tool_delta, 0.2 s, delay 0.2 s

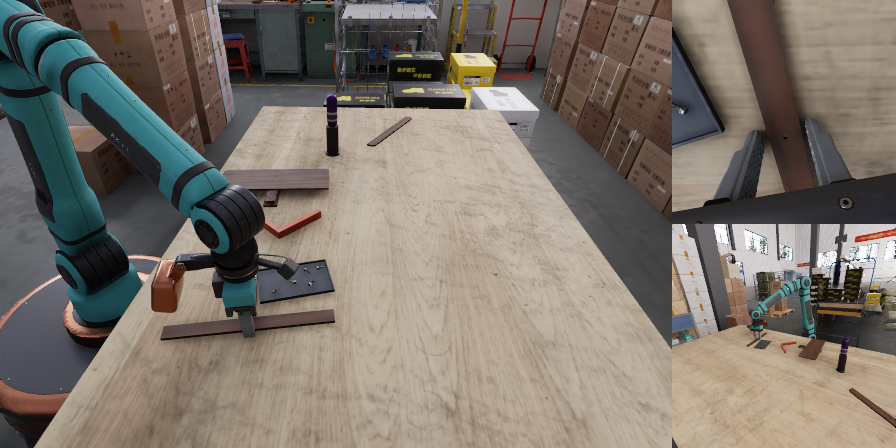R -163 560 490, 0 100 0, 12 0 -99, 39. Base. Camera 572, -1 58 82, 100 1 0

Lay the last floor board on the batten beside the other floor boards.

R500501498500500500494 B500500500
